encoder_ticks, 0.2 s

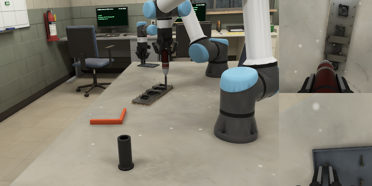R joints -43 30 101 131 89 -107, 599 -736 31, 1 2 -100, -90 44 0, 9. L joints 44 10 103 113 90 -56, 354 -48 192, 0 -1 -100, 98 -17 0, 36. Camera 209 1367 463, 19 -93 -31, -98 -18 -5
1558,2395,3193,3537,3063,829,9,2546,2161,3216,3331,3069,1407,36

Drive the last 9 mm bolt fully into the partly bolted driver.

1558,2396,3195,3541,3063,829,9,2545,2161,3218,3334,3068,1407,27
